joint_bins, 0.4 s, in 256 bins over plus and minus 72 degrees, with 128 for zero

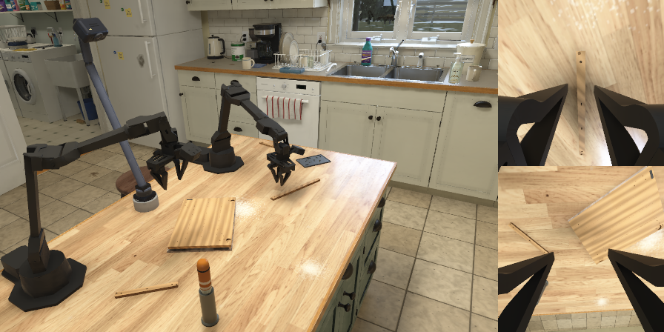R joints 51 12 67 2 100 50, 321 -143 263, -2 3 -100, -2 100 3, 66. L joints 21 20 93 0 68 82, 463 315 73, -1 0 -100, -88 48 1, 32. Camera 1051 -849 784, -48 76 -44, 86 51 -5

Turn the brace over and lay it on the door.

128 128 128 128 128 128 255 125 132 132 128 121 134 124
